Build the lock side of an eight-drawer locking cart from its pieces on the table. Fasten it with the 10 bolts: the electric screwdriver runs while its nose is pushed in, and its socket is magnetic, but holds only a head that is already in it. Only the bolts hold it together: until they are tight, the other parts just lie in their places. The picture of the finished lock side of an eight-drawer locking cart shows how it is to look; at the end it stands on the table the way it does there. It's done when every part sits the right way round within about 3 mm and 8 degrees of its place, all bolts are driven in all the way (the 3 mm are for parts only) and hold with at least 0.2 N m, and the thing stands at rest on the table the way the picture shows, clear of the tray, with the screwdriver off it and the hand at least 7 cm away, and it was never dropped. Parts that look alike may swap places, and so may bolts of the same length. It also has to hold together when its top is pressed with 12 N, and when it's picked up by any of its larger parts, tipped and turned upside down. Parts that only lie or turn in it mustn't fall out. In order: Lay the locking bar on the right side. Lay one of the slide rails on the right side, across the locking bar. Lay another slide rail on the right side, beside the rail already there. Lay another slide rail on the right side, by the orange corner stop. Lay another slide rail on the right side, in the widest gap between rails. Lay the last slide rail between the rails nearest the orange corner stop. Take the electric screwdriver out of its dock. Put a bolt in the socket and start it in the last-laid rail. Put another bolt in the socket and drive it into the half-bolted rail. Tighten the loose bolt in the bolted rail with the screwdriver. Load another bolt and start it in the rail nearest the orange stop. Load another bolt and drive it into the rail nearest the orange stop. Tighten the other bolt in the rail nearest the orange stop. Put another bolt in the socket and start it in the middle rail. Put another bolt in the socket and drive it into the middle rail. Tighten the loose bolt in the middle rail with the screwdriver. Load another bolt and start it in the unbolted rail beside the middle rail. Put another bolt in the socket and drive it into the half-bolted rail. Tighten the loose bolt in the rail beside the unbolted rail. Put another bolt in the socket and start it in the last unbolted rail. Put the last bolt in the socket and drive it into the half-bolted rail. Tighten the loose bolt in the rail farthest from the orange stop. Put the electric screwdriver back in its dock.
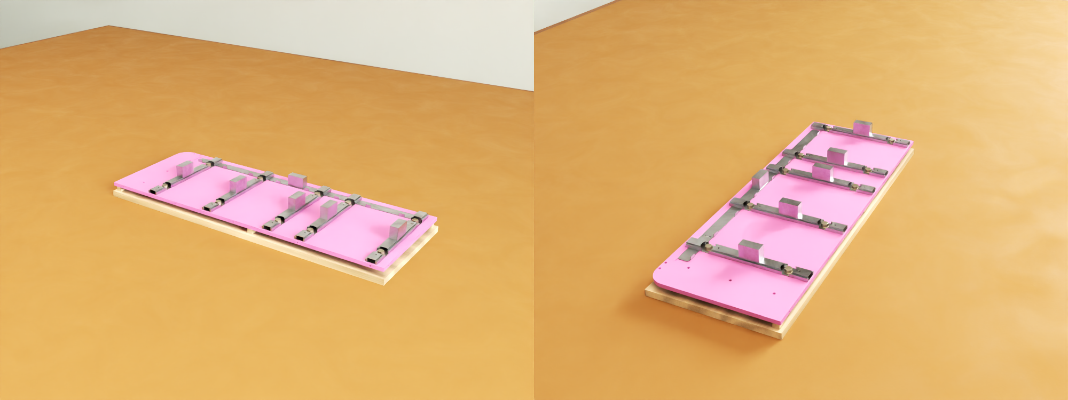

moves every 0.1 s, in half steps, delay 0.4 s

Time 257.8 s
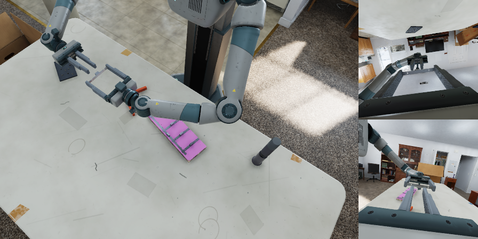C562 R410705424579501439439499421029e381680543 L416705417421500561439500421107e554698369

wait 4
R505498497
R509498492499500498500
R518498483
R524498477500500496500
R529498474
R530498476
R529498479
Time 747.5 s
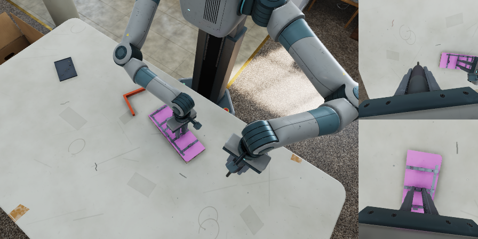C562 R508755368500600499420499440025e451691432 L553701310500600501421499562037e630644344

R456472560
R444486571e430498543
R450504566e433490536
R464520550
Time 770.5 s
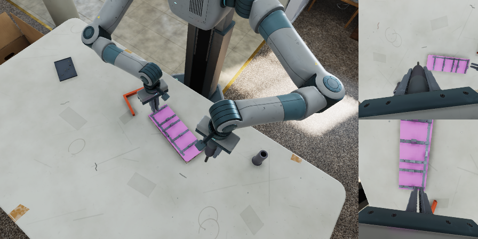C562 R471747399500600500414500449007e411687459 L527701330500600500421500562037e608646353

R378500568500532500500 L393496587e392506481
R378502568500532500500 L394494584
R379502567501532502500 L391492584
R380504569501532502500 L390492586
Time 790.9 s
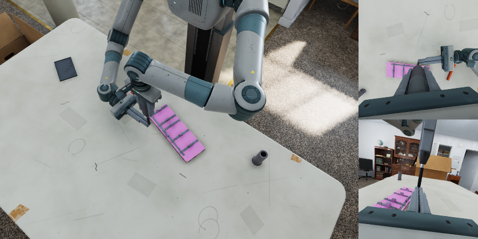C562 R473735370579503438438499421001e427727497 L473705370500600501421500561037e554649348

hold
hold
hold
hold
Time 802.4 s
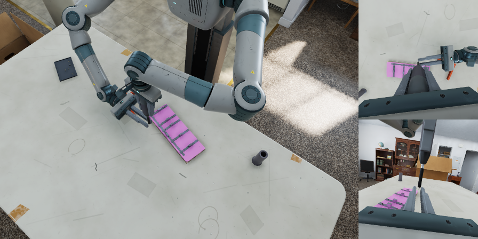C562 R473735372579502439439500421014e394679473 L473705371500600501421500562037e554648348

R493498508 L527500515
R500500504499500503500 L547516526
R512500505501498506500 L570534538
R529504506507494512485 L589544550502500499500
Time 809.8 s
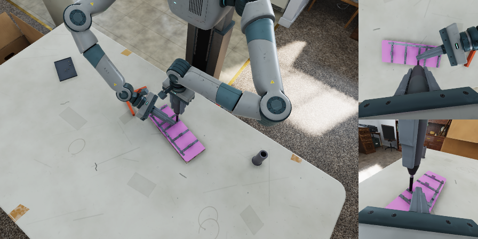C562 R500752381581549466462500408000e405661450 L505730386500600501421500562037e581664350

hold
L498500501
hold
hold
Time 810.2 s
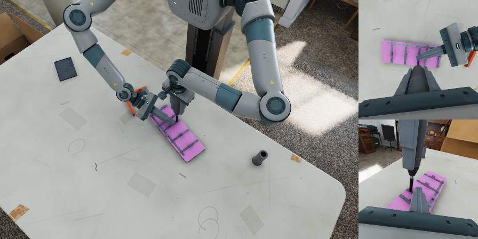C562 R500752381581549466462500408000e405660450 L505731386500600501421500562037e581664350

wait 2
Re479560544 Le504534511
hold
R497506502
hold
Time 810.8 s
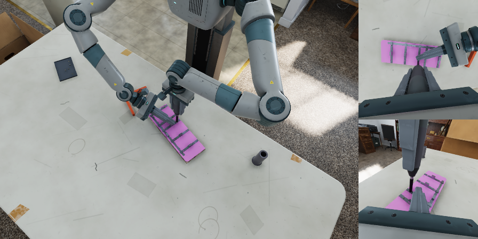C562 R500752381580549466462500408000e405660450 L505731386501600501421500562037e581665350

hold
hold
hold
hold
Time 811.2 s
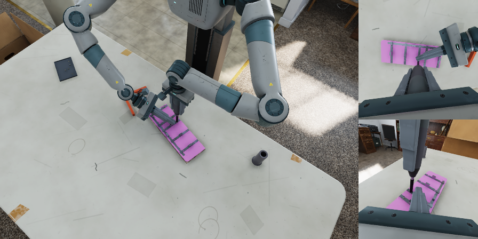C562 R500752381580549467462499408000e403667455 L505731386501600501421500562037e581669351

hold
hold
hold
hold
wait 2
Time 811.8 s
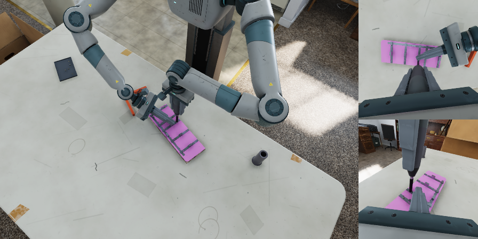C562 R500752381580549466462499408000e402668456 L505731386501600501421500562037e581669351

hold
hold
hold
hold
hold
L499502503
hold
hold
L498502501
hold
L498504501
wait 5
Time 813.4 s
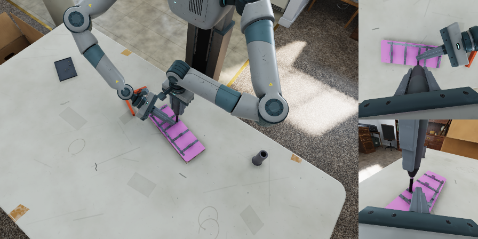C562 R500752381580549466462499408000e402668456 L505731386501600501421500562037e581669351

hold
hold
Le502514503
hold
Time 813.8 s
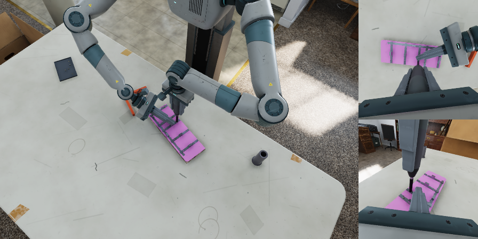C562 R500752381580549466462499408000e402668456 L505731386501600501421500562037e581669351

hold
hold
hold
hold
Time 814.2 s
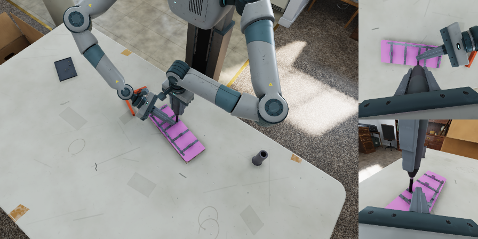C562 R500752381580549466462499408000e402668456 L505731386501600501421500562037e581670352

hold
hold
hold
hold
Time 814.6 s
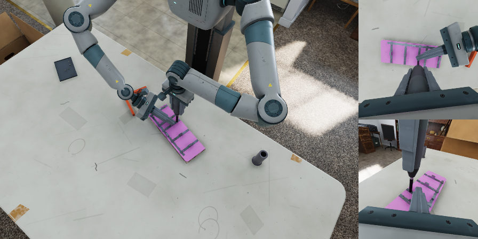C562 R500752381580549466462499408000e402668456 L505731386501600501421500562037e581670352

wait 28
R499508503 L498498501
R499510503 L498496501
L498492501
L499488503
L499486503
L499484503
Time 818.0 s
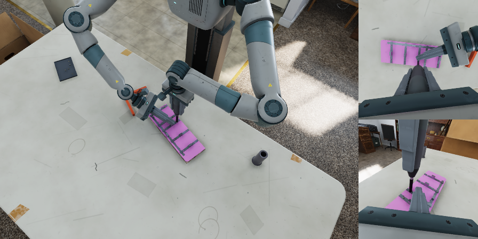C562 R500752381580549466462499408000e402668456 L504731386501600501421500562037e581670352

L499484503
L501490502
hold
hold
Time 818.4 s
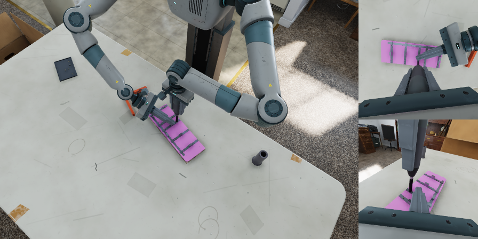C562 R500752381581549466462499408000e402668456 L504730386500600501421500562037e581670351

hold
hold
hold
hold
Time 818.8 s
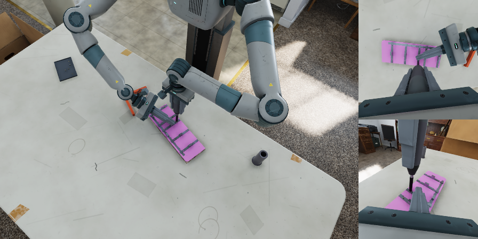C562 R500752381581549466462499408000e402668456 L504729386500600501421500562037e581669351

hold
hold
hold
hold
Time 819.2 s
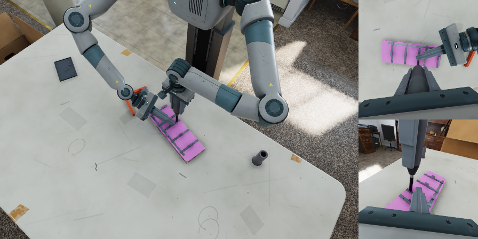C562 R500752381581549466462499408000e402668456 L504729386500600501421500562037e581669351

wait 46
R498508504 L499486503
R500504504 L499474503
R499490505 L499454503
R498474504502502503500 L501440502
R489462509508506502500 L500442500
R475460517518510499514 L501458502
R451472531535520496509 L502476503
R426488545550530494500
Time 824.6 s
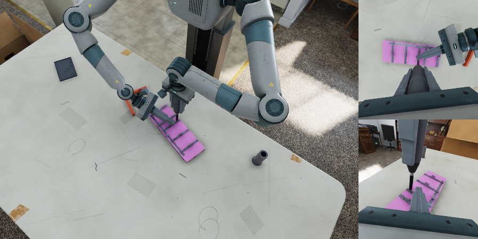C562 R500752381580550466461500408000e402667456 L504724386500600501421500562037e580667350

R407498556563540494500
R394504564570548494500
R388504567575552494500
R384504567575556494500e483398510
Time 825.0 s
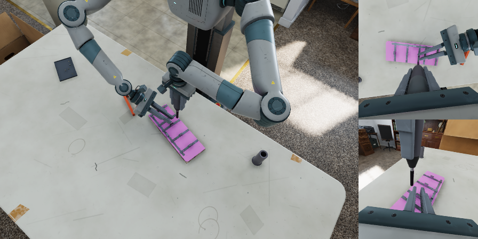C562 R494747385578554467453514413008e398657457 L505719386500600501421500562037e580664350

R387504565570556494500
R393504562564554495500
R399504561559554498500e483440526
R402502559556552498500e473458541
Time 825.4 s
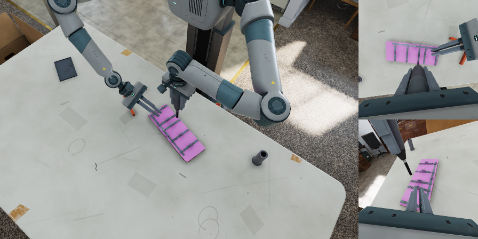C562 R479748393572563469436542436008e393642460 L505719386500600501421500562037e580664350

R404502558555554499500e465474555
R402502559555556499500e462480561
R400502560553558500500e463482563
R399502561554562501500e462484566
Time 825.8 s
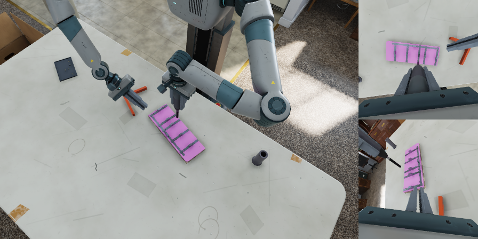C562 R462749403565571473424560477008e389631464 L505719386500600501421500562037e580664350

R395504563554566501500e465486567
R391504563554572501500e468490569
R389506564555576503500
R387504565553578504500
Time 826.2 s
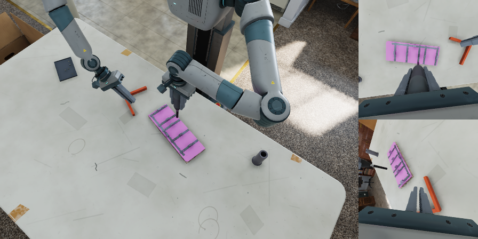C562 R444749413556579476425561525008e383627475 L505719386500600501421500562037e580664350

R386500566551580505500
R384502567548582507500
R383502570545582506500
R382502568543584507500
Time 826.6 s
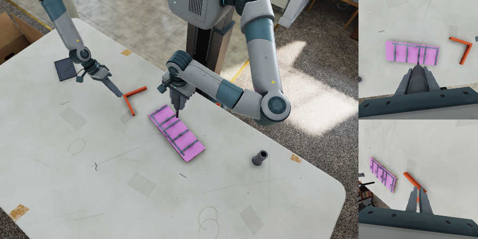C562 R427750423547586480443546568008e378625486 L505719386500600501421500562037e580665350

R382502568542586508500
R382504568538586510500
R384504567535588512500 L501496502
R387502568533588513500
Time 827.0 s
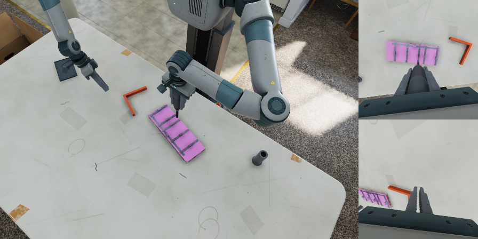C562 R410750432537591484474526593008e374623499 L505719386500600501421500562037e580664350

R384500567530588513500e489512557
R383500565527588515500e489520562
R383500565525590516500e490532566
R386502566522590518500e491538568
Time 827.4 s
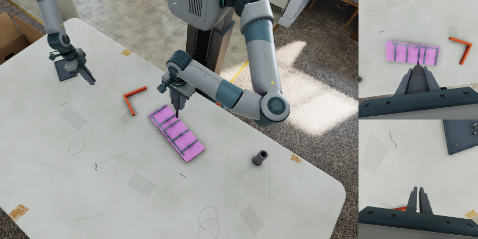C562 R389751444524596489526504596008e372624509 L504719386500600501421500562037e580665350

R387500565520590519500e492544567
R397498562515582519500e497544562
R411498554512570516500e498546552
R433508541508552514500e500548539
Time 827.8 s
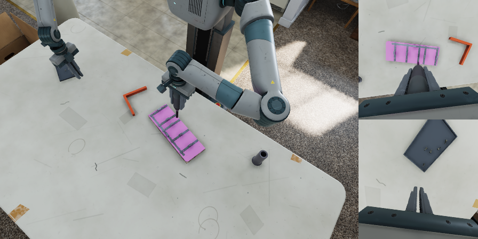C562 R372752452514599494564495576008e370627520 L504719386500600501421500562037e580664350

R457518525503534510500e501548522
R478528515e501544509 Le497498499
R491522505499508503500
R499510503e500524500
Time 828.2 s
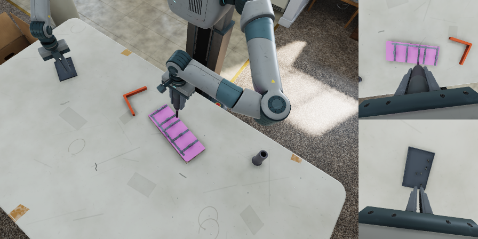C562 R355752462503600499592498538008e369634530 L504719387500600501421500562037e580664350

R501506502
hold
hold
hold
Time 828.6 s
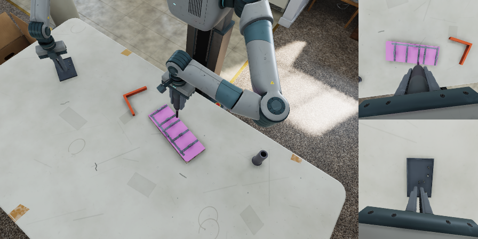C562 R351755464501600499595500531008e370640532 L504719386500600501421500562037e580664349

hold
hold
hold
hold
hold
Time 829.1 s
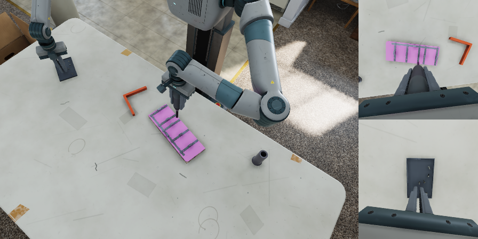C562 R351756464500600499595500530008e370641533 L504719386500600501421500562037e580664349

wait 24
L500494500
R502502503501496502500 L494490497
R502508508501492502500e501514497 L483484491
R503514512502486499500 L461472481
R502520515502484499500e501526506 L439460470
R504522514500486500500 L418448462e428452486
R503522510500490500500 L408440456498500501500
R500512504 L400434451e417434492
R500508504e500512493 L403436452
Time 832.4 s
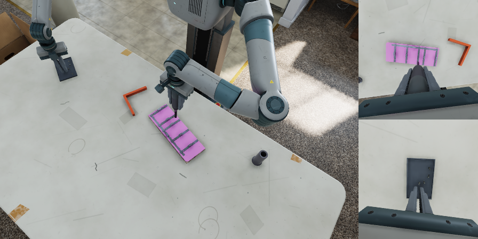C562 R351758465500600500593500536008e370643533 L499716384500600501421500562037e575662349

R501504502 L415444457
R503502501 L431452464e441456502
R503502501 L453464474e462456501
L470474485e477460500
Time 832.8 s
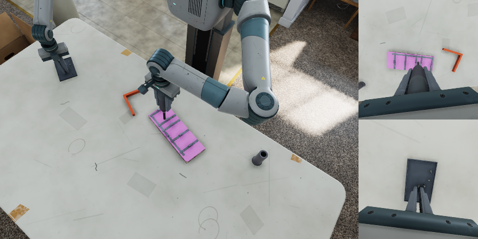C562 R351761466501600500592499540008e370645534 L484707376501600501421500562037e562653347

L486484492
R503502501 L494492497
hold
hold
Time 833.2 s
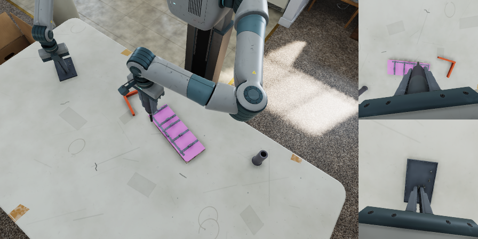C562 R351762466500600500592500540008e370645534 L474702372501600501421500562037e554646348

hold
hold
hold
hold
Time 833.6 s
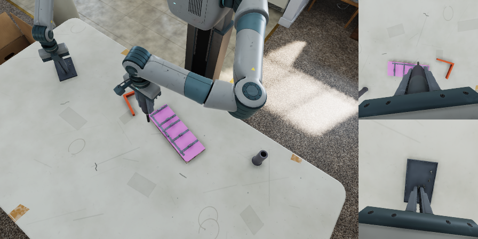C562 R351762466500600500592500540008e370645534 L473701371500600500421500562037e554645348

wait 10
R503502501500500500492
hold
hold
hold
hold
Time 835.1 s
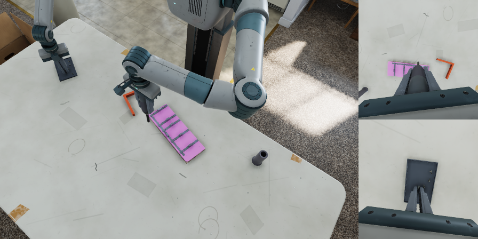C562 R351762466500600500592500540002e370645534 L473701371500600500421500562037e554645348

hold
hold
hold
hold
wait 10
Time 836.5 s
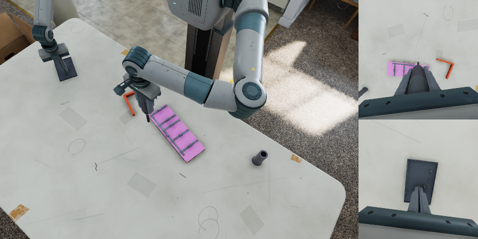C562 R351762466500600500592500540001e370645534 L473701371500600500421500562037e554645348

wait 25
R503490501
R504474500
R506446499500496500500
R511420496499492498500
R524420486495480496500
R542440473492466491500
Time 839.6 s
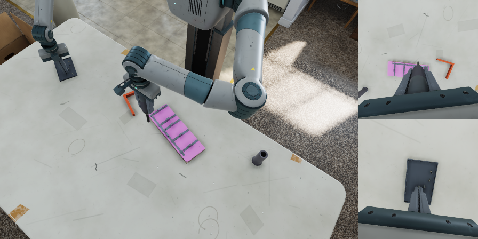C562 R351762466500600500592500540001e370645534 L473701371500600500421500562037e554645348

R563462457486448487500
R579478441481432483500
R592484431474420483500e498508480
R598486425469416483500
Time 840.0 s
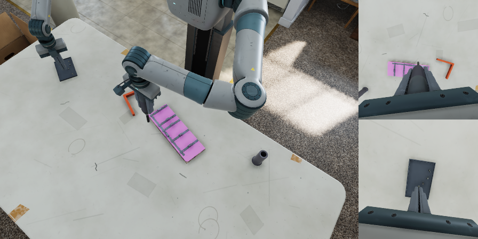C562 R353751465501600499589499546001e370641538 L473701371500600500421500562037e554645348

R599488427466414485500
R598486425463414489500
R597486428460416491500
R599484427457416493500 L503496501
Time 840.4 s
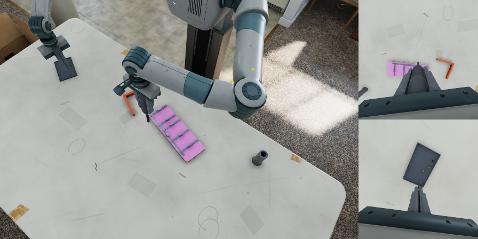C562 R367747454514599490562500579001e370641537 L473701371500600500421500562037e554646348

R600484426455418494500
R599484424451420496500e502532467
R598484422449422499500
R598486422445424501500
